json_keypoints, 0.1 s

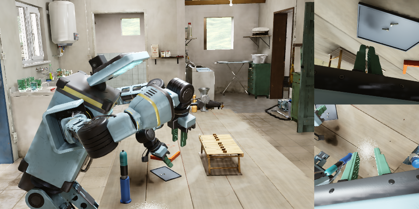R 476 -337 1064, -1 33 -94, 65 -71 -26, 32. L 447 8 825, 54 21 -82, -50 86 -11, 6. Base. Camera 412 -1387 1416, -1 98 -20, 100 1 -3
{"right": {"points": [477.1, -377.4, 1177.4, 459.1, -318.8, 1071.0, 492.9, -355.8, 1057.5]}, "left": {"points": [382.9, -17.3, 922.4, 440.8, 19.6, 823.2, 454.0, -2.8, 826.0]}, "base": [0.0, 0.0, 0.000]}

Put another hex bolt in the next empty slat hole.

{"right": {"points": [477.3, -377.0, 1177.4, 459.3, -318.5, 1070.9, 493.0, -355.4, 1057.5]}, "left": {"points": [397.1, -8.4, 948.3, 457.8, 22.1, 848.8, 470.6, 7.5, 854.2]}, "base": [0.0, 0.2, 0.000]}
